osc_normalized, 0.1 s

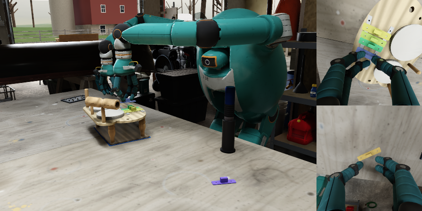R 410 -491 60, 0 0 -100, 22 -98 0, 27, tips 0 -23 146, 12 22 147, -12 22 147. L 558 -72 131, 0 0 -100, 99 16 0, 6, tips 0 13 145, 12 -16 146, -12 -4 145. Base. Camera 1101 837 383, -59 -77 -26, -79 61 -3

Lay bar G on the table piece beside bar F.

[0.000, 0.000, 0.000, 0.000, 0.000, 0.000, 0.57, 0.000, 0.000, 0.000, 0.000, 0.000, 0.000, 0.000, 0.000, 0.000, -0.003, -0.003, -0.022, 0.000, 0.000, 0.012, 1.00, 0.000, 0.000, 0.000, 0.000, 0.000, 0.000, 0.000, 0.000, 0.000, 0.000, 0.000, 0.000]
